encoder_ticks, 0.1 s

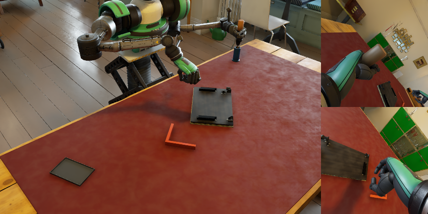R joints 98 58 -85 115 68 -63 39, 532 -142 944, 0 0 -100, 92 39 0, 4, tips 18 33 107, 18 61 108, 7 44 74, -10 40 66, -21 39 60. L joints -27 19 58 112 125 -60 13, 345 451 953, 54 -84 0, -84 -54 0, 0, tips 15 -50 121, 23 -43 123, 5 -46 123, -9 -33 63, -21 -36 65. Torso joints 206. Base. Camera 1413 -1077 1720, -62 54 -58, 66 75 0
3165,2713,1081,3359,2827,1326,2486,4,18,33,107,18,61,108,7,44,74,-10,40,66,-21,39,60,1739,2264,2703,3328,3467,1367,2199,0,15,-50,121,23,-43,123,5,-46,123,-9,-33,63,-21,-36,65,206,0,0,2048

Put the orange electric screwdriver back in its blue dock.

3165,2714,1081,3360,2828,1326,2486,4,18,33,107,18,61,108,7,44,74,-10,40,65,-21,39,59,1737,2263,2691,3314,3469,1367,2175,0,9,-62,114,18,-33,118,5,-34,115,-9,-37,60,-21,-39,59,206,0,0,2048
